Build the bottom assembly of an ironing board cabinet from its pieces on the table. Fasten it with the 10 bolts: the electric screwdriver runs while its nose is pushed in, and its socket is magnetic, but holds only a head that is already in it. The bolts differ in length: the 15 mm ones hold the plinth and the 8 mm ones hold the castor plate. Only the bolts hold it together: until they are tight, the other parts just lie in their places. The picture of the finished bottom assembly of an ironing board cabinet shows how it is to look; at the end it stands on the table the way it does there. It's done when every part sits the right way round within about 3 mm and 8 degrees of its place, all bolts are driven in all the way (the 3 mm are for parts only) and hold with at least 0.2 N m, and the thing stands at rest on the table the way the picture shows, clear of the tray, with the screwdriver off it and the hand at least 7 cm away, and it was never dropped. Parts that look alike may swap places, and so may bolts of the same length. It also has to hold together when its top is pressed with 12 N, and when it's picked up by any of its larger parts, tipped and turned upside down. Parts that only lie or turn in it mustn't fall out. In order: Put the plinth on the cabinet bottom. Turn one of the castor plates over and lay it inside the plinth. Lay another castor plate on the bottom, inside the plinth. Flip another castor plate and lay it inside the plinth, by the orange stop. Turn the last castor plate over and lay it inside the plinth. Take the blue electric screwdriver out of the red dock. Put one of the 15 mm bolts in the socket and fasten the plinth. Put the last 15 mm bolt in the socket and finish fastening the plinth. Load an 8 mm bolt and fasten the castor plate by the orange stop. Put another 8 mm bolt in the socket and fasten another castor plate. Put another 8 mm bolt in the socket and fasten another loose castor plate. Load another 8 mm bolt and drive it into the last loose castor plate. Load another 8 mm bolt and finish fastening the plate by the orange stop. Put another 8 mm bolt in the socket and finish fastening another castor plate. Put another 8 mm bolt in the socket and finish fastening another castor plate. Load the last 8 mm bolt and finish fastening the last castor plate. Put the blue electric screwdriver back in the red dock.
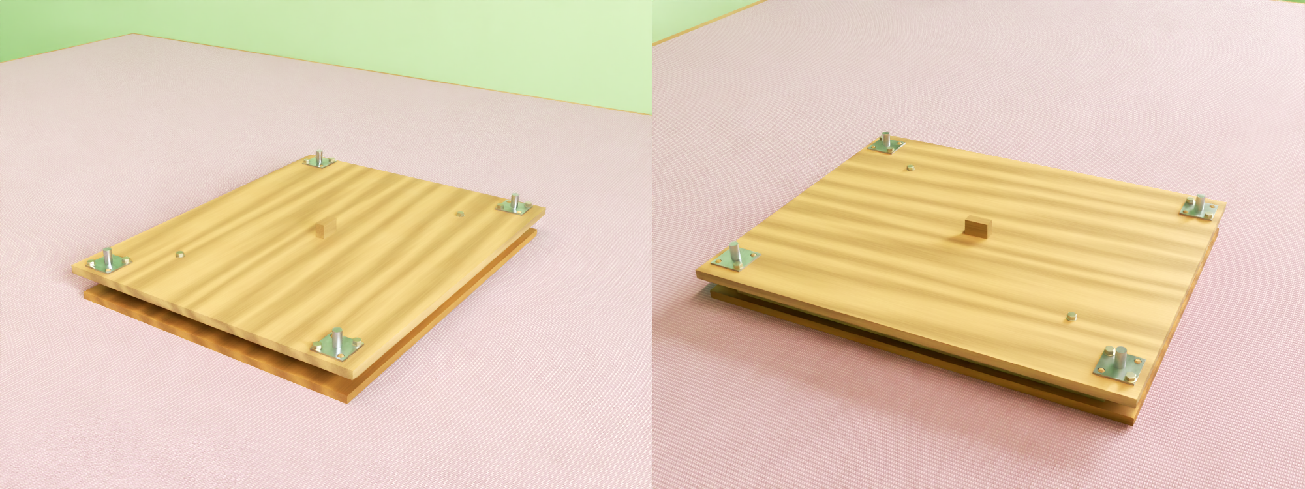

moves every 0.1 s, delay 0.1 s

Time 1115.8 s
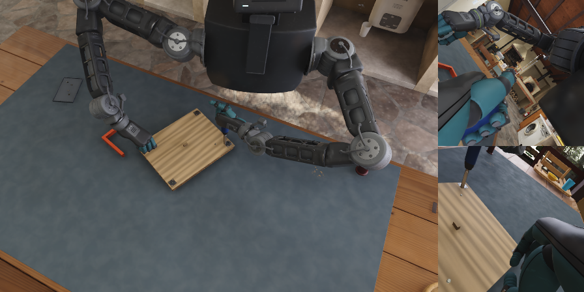C557 R429762418501600501589500455003t518534607i519560608m506543574r490540566e393667500 L501737455485496599599504515000t555400578i522467566m505466570r489469566e605704377

hold
hold
hold
hold
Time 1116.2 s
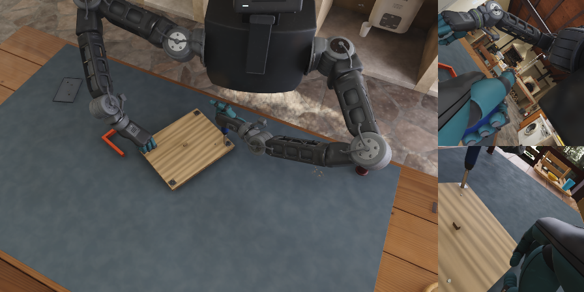C557 R429762418501600501589500455003t518534607i519560608m506543574r490540566e393667500 L501737455486497599599505515000t555400578i522467566m505466569r489470566e605704378

hold
hold
hold
hold
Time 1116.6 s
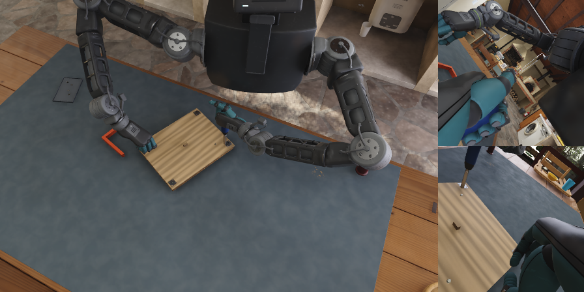C557 R429762418501600501589500455003t518534607i519560608m506543574r490540566e393667500 L501737455486496599599505515000t555400578i522467566m505466569r489470566e605704377

hold
hold
hold
hold
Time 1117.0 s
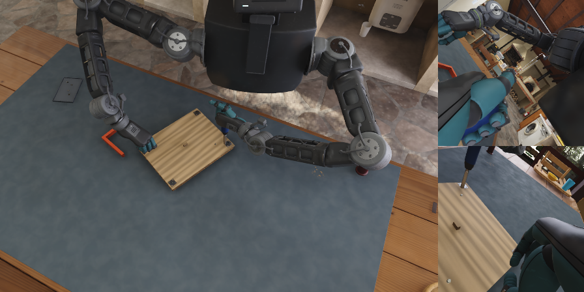C557 R429762418501600501589500455003t518534607i519560608m506543574r490540566e393667500 L501737455486496599599505515000t555400578i522467566m505466569r489470566e605704377

hold
hold
hold
hold
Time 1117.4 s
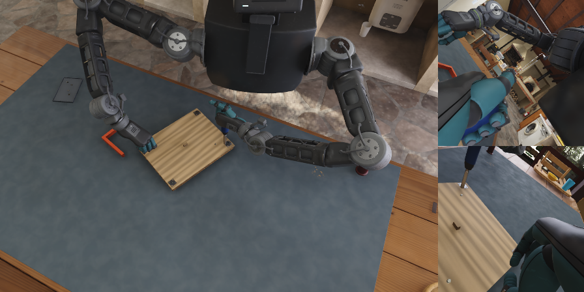C557 R429762418501600501589500455003t518534607i519560608m506543574r490540566e393667500 L501737455486496599599505515000t555400578i522467566m505466569r489470566e605704377

hold
hold
hold
hold
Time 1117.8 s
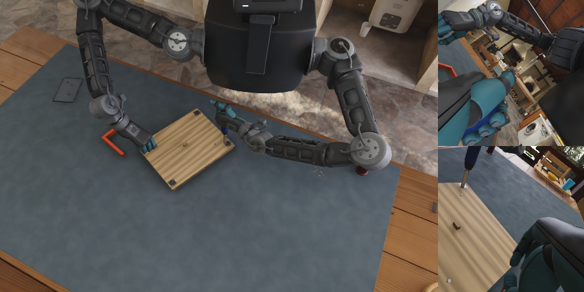C557 R429762418501600501589500455003t518534607i519560608m506543574r490540566e393667500 L501737455486496599599505515000t555400578i522467566m505466569r489470566e605704377

hold
hold
hold
hold
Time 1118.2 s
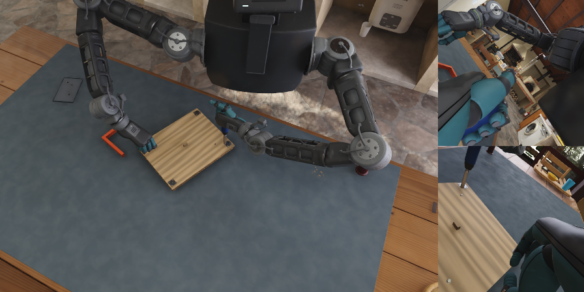C557 R429762418501600501589500455003t518534607i519560608m506543574r490540566e393667500 L501737455486496599599505515000t555400578i522467566m505466569r489470566e605704377

hold
hold
hold
hold
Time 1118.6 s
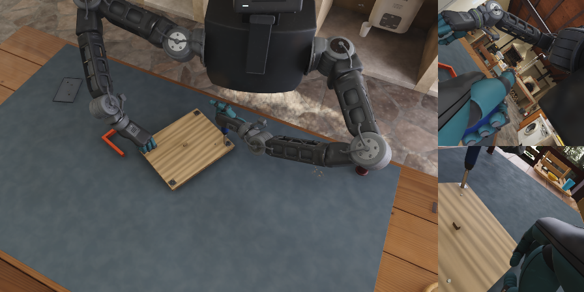C557 R429762418501600501589500455003t518534607i519560608m506543574r490540566e393667500 L501737455486496599599505515000t555400578i522467566m505466569r489470566e605704377

hold
hold
hold
hold
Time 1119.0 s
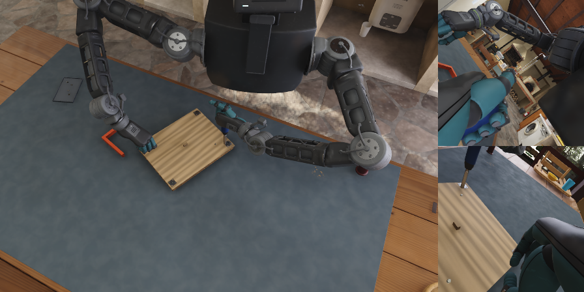C557 R429762418501600501589500455003t518534607i519560608m506543574r490540566e393667500 L501737455486496599599505515000t555400578i522467566m505466569r489470566e605704377

hold
hold
hold
hold
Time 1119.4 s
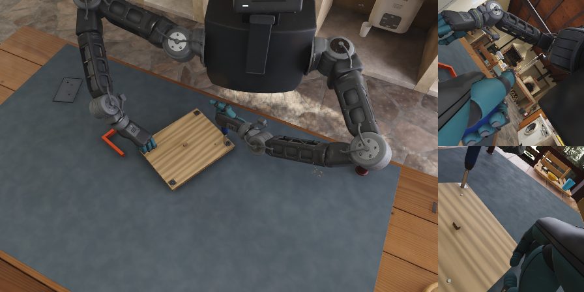C557 R429762418501600501589500455003t518534607i519560608m506543574r490540566e393667500 L501737455486496599599505515000t555400578i522467566m505466569r489470566e605704377

hold
hold
hold
hold
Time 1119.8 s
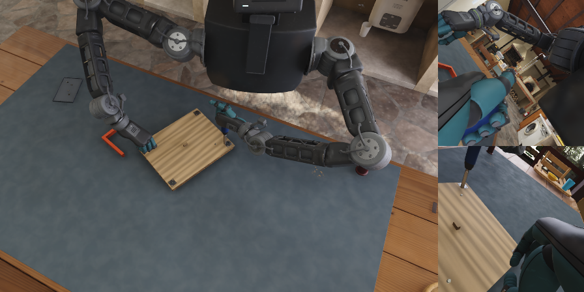C557 R429762418501600501589500455003t518534607i519560608m506543574r490540566e393667500 L501737455486496599599505515000t555400578i522467566m505467569r489470566e605704377

hold
hold
hold
hold
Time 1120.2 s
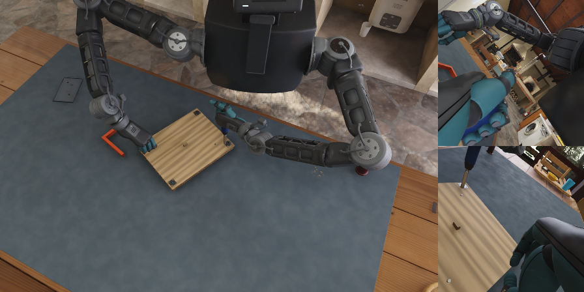C557 R429762418501600501589500455003t518534607i519560608m506543574r490540566e393667500 L501737455486496599599505515000t555400578i522467566m505467569r489470566e605704377

hold
hold
hold
hold
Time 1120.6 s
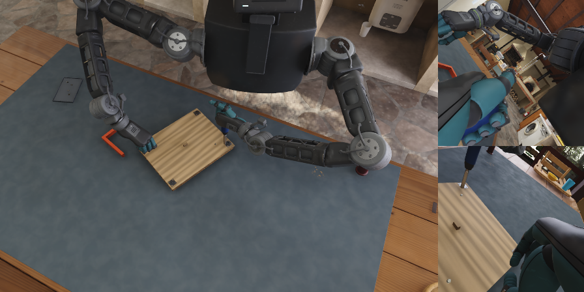C557 R429762418501600501589500455003t518534607i519560608m506543574r490540566e393667500 L501737455486496599599505515000t555400578i522467566m505467569r489470566e605704377

hold
hold
hold
hold
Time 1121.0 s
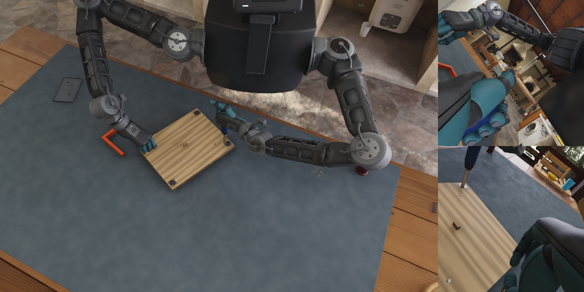C557 R429762418501600501589500455003t518534607i519560608m506543574r490540566e393667500 L501737455486496599599505515000t555400578i522467566m505467569r489470566e605704377

hold
hold
hold
hold
